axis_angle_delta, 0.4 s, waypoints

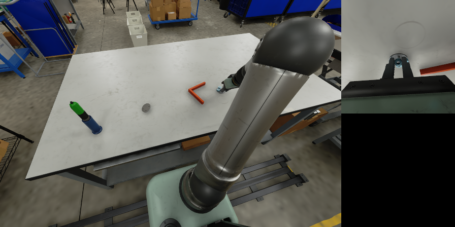R 471 -325 32, 45 -1 -90, 1 100 -1, 17. Base. Camera 4 131 548, 58 -15 -80, -25 -97 0

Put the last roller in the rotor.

position: -0.1 0.0 -0.2; rotation: -0.19 0.94 -0.29 1.2; gripper: 0.0
